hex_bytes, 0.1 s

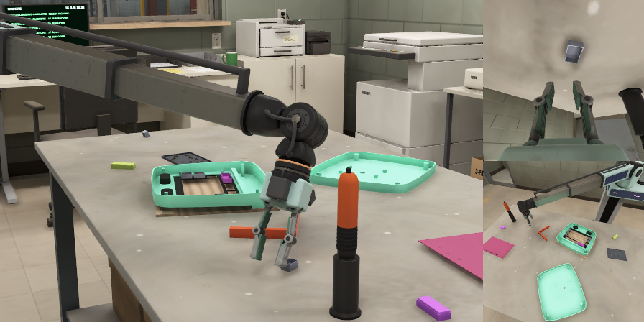R 42 431 1117, -28 90 -34, 87 9 -48, 34. Base. Camera 473, 0 23 97, 100 1 0

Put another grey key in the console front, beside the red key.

8168097EB7E982C699A61800800800
